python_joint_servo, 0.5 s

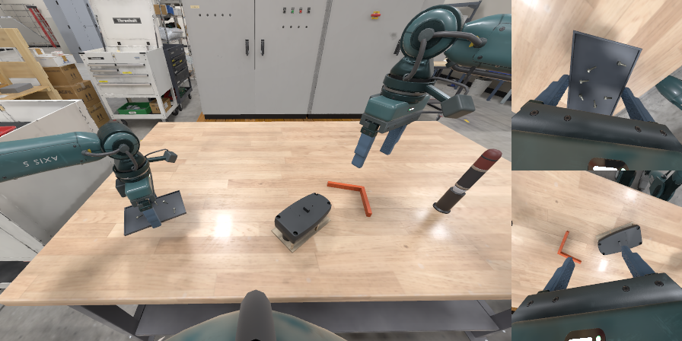R joints 123 50 -107 99 -69 96 17, 449 -251 1049, 0 0 -100, -49 87 0, 87. L joints 97 58 -104 105 -89 82 -15, 447 277 874, 0 0 -100, -88 -47 0, 96. Torso joints 334. Base. Head 0 39. Camera 115 0 1273, 78 0 -63, 0 -100 0
right.servo_j([2.143, 0.881, -1.863, 1.735, -1.197, 1.668, 0.303])
right.gripper.move(0.087)
left.servo_j([1.689, 1.009, -1.808, 1.840, -1.545, 1.427, -0.258])
left.gripper.move(0.096)
torso.move(0.334)
base.move(0.000, 0.000, 0.000)
head.move(0.000, 0.679)

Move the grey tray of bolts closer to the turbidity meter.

right.servo_j([2.143, 0.884, -1.863, 1.739, -1.198, 1.667, 0.304])
left.servo_j([1.690, 1.011, -1.803, 1.865, -1.543, 1.430, -0.236])
left.gripper.move(0.080)
